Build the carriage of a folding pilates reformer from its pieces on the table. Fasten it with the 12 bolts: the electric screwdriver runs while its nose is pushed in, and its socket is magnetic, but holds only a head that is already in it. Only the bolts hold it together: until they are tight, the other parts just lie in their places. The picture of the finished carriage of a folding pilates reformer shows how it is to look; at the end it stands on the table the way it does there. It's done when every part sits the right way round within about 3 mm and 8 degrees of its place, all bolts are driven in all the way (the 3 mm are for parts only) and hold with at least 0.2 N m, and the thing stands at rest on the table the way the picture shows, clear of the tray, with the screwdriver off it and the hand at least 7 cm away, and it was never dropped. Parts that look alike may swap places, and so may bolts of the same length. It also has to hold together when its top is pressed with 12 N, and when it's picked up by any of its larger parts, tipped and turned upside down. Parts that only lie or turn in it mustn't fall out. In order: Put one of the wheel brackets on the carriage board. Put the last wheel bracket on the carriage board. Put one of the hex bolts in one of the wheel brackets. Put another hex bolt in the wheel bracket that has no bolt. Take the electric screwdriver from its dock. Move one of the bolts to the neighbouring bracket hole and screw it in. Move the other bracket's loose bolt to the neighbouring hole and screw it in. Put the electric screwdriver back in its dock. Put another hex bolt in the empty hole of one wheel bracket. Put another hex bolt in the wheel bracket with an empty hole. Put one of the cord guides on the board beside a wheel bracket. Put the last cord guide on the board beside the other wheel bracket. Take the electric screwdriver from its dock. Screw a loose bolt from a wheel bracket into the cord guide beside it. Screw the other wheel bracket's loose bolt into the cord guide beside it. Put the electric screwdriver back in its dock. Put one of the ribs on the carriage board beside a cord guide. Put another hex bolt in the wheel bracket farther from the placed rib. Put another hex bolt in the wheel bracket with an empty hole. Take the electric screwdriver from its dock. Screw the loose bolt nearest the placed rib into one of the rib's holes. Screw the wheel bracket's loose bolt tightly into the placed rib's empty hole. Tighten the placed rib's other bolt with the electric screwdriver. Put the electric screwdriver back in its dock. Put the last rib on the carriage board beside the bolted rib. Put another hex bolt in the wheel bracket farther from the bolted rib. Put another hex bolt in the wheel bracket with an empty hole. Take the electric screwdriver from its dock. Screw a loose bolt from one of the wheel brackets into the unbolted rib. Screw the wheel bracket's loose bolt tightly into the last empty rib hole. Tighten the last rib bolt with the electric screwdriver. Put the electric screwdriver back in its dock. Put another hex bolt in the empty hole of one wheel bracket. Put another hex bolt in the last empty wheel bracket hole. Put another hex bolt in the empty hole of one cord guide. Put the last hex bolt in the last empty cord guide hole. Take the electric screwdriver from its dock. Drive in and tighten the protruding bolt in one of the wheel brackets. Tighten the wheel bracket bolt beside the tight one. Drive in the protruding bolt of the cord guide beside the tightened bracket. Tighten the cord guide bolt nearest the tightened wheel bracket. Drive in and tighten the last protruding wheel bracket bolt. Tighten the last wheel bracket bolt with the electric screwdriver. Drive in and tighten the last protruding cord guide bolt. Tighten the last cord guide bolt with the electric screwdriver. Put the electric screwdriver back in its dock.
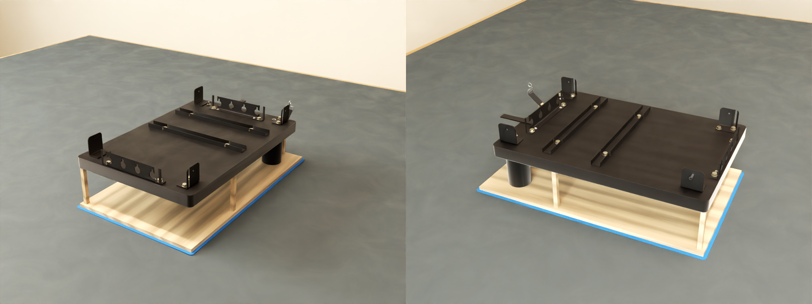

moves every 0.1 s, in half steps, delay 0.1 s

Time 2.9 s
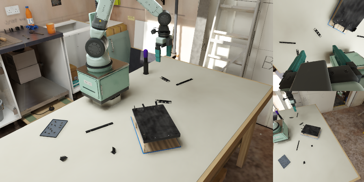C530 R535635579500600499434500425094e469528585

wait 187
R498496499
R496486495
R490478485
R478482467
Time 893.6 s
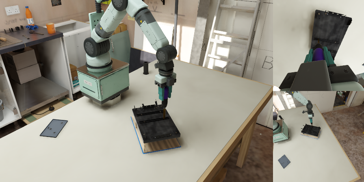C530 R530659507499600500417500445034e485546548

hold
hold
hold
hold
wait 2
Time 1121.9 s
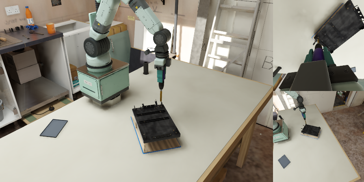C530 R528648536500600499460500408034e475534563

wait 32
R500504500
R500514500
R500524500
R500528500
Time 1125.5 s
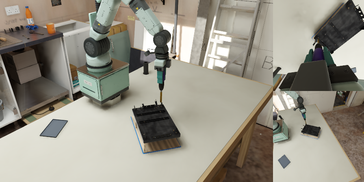C530 R528651536500600499460500408034e476535562

R503528499
R504522500
R504512500
hold
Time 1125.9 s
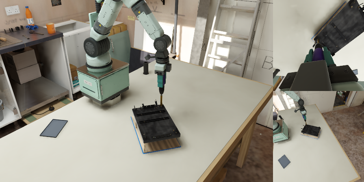C530 R529656536500600500460500408034e479537560

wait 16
R500500500
hold
R500502500
R500504500
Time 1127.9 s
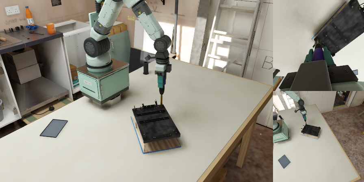C530 R529656536500600499460500408034e480537560

R500504500
R500506500
R500508500
R500508500
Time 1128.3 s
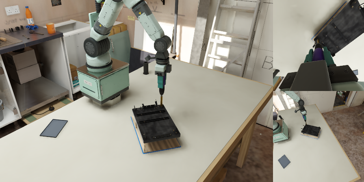C530 R529657536500600500460500408034e480538560

R500508500
hold
hold
R499506502
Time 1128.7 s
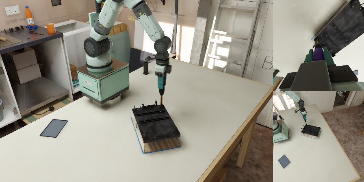C530 R529658536500600500460500408034e480538560

hold
R500508500
hold
hold
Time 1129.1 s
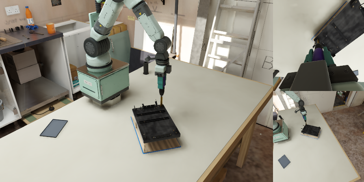C530 R529658536500600500460500408034e481538560

hold
hold
hold
hold
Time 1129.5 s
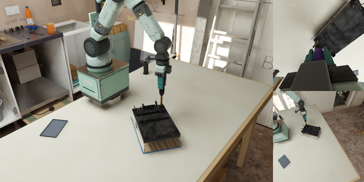C530 R529658536500600500460500408034e481538560

R499508502
hold
hold
R500506500
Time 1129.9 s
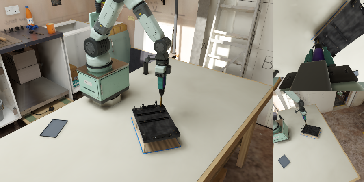C530 R529658536500600499460500408034e481538560

hold
hold
hold
hold
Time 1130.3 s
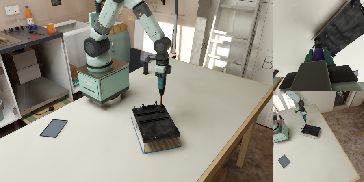C530 R529658536500600500460500408034e481538560

hold
hold
hold
hold
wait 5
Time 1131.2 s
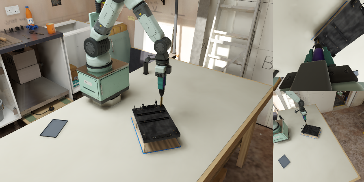C530 R529658536500600500460500408034e481538560

hold
hold
hold
hold
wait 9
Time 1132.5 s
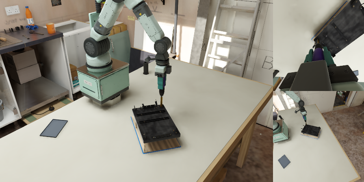C530 R529658536500600500460500408034e481538560

hold
hold
hold
hold
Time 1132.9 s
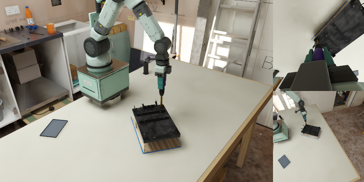C530 R529658536500600500460500408034e481538560

hold
hold
hold
hold
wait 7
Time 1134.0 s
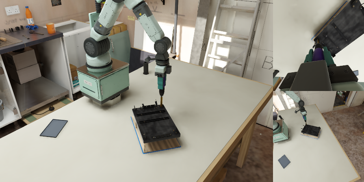C530 R529658536500600500460500408034e481538560

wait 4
R500498500
R500490500
R500486500
R500480500
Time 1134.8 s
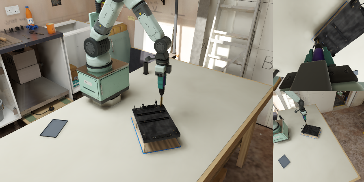C530 R529657536500600499460500408034e480537560

R496466500500502500500
R486458497500504500500
R468458491500512500500
R451466486500520500500
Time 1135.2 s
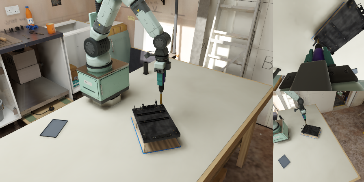C530 R527650535500600499458500409034e474534563

R437474480500528500500
R431482479500532500500
R428484482500534500500
R431486484500532500500
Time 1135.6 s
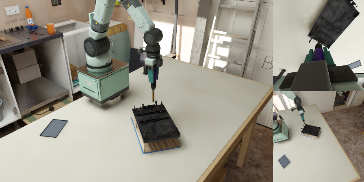C530 R514646531501600499440500420034e465529566

R439492486502528501500
R450502490502522501500
R469514494500514500500
R486522497500508500500
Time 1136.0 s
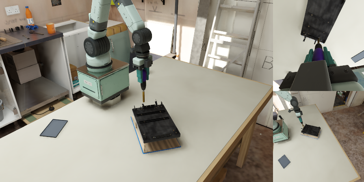C530 R502646528501600500426500433034e460528567

R496516500
hold
hold
hold
